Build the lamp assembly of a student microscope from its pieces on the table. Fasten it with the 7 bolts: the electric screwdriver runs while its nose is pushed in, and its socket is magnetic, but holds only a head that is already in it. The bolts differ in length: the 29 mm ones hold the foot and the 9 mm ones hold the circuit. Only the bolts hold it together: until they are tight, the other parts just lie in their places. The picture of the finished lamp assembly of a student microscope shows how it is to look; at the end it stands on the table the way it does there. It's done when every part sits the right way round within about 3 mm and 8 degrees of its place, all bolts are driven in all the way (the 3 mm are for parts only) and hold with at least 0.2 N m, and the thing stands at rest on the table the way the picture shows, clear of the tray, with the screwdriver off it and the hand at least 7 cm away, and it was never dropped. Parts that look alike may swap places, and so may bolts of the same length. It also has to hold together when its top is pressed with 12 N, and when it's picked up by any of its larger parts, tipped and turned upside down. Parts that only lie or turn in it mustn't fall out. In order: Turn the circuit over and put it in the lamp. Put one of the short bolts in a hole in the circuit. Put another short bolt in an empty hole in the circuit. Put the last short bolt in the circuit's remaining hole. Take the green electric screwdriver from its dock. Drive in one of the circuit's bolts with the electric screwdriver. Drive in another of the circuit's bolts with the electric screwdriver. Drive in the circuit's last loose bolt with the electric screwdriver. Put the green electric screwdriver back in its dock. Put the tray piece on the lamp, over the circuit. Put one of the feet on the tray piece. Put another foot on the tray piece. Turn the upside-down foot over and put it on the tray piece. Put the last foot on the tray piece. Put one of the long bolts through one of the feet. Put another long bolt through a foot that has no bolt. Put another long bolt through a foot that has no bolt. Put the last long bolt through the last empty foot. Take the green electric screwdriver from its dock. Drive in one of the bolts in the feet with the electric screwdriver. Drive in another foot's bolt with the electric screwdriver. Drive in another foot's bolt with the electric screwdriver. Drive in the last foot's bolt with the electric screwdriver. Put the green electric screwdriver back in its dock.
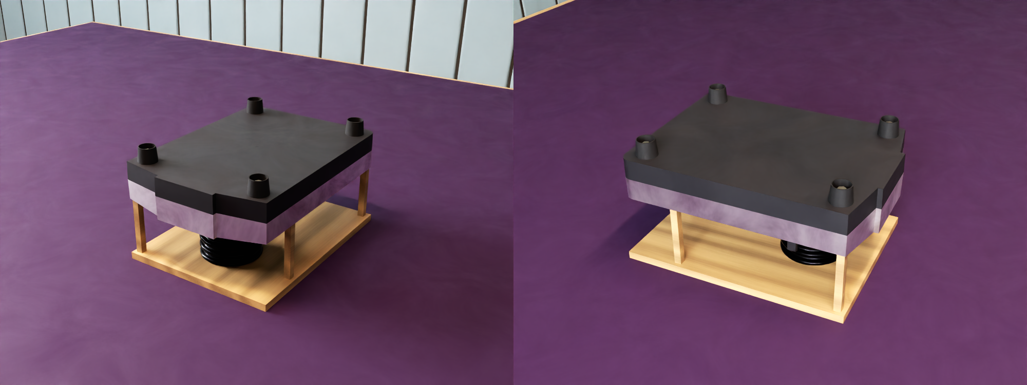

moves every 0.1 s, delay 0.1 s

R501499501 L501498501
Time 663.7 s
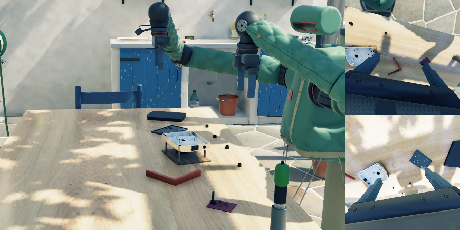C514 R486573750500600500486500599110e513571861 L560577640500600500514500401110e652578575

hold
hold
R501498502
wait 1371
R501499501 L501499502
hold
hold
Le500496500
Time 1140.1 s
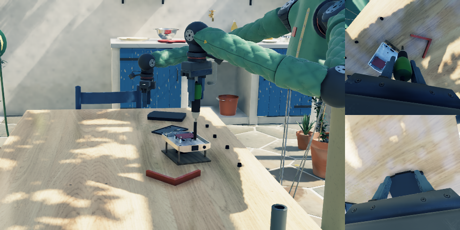C514 R468636853499600500519500598062e567567932 L520587663500600499432500427037e619560587

L484504547e456508520
L484504545e457503519
L485505544e459503520
L487505540
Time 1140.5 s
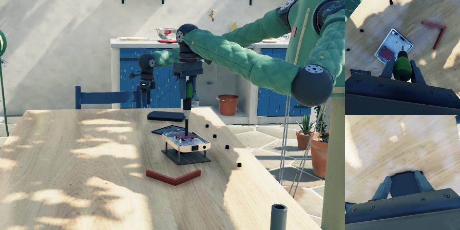C514 R468636853499600500519500598062e567567932 L513591684500600499432500427037e602561595

L489504534
L493502523e478504515
L497501513e486497507
L499499504
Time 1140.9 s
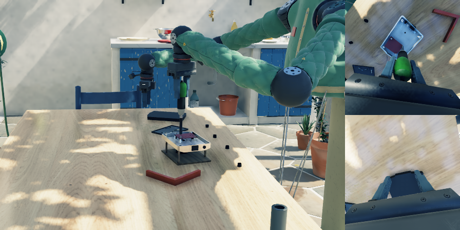C514 R468636853499600500519500598062e567567932 L509593697500600499432500427037e590564603

L501498500
hold
hold
hold
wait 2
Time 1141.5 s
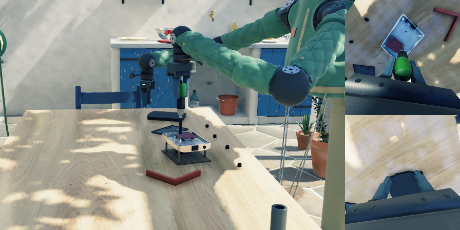C514 R468636853499600500519500598062e567567932 L508593698500600499432500427037e588563604

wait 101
L502500499
L502503497
L502504497
L502504498
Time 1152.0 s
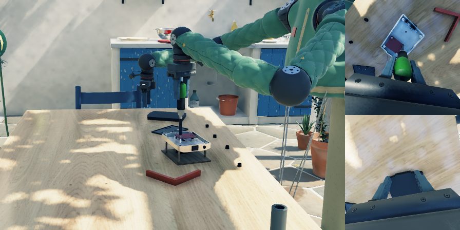C514 R468636853499600500519500598062e567567932 L509594698500600499432500427037e589563603

L501504499
L501504500
L501504500
hold
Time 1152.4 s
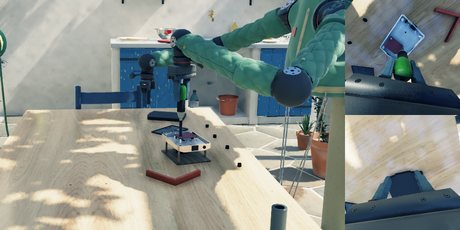C514 R468636853499600500519500598062e567567932 L509596697500600499432499427037e589564603

L501503500
L501504500
hold
L500503500
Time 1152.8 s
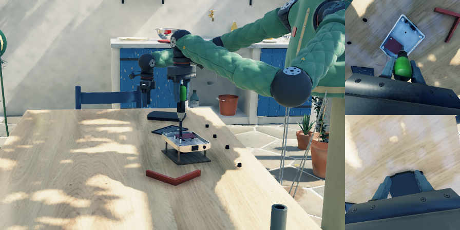C514 R468636853499600500519500598062e567567932 L509596697500600499432499427037e589564603

hold
L500504500
hold
hold
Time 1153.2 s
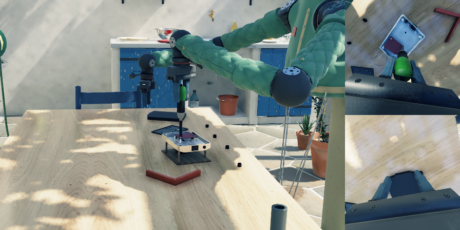C514 R468636853499600500519500598062e567567932 L509596697501600499432500427037e589564604

hold
hold
hold
hold
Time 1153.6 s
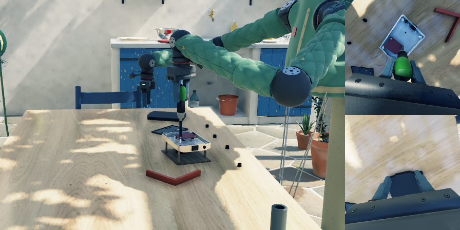C514 R468636853499600500519500598062e567568932 L509596697501600499432500427037e589564604

hold
hold
hold
L501503500
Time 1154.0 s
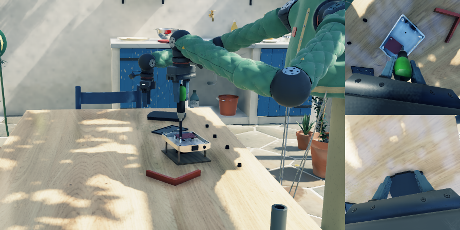C514 R468636853499600500519500598062e567568932 L508596697501600499432500427037e589564604

hold
L501504500
hold
hold
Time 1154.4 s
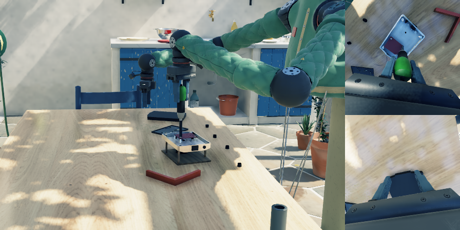C514 R468636853499600500519500598062e567568932 L509596697501600499432500427037e589564604

hold
hold
hold
hold
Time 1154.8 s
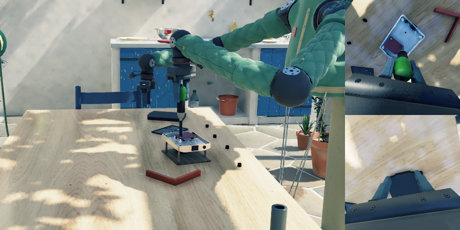C514 R468636853499600500519500598062e567568932 L509596697501600499432500427037e589564604

hold
hold
hold
hold
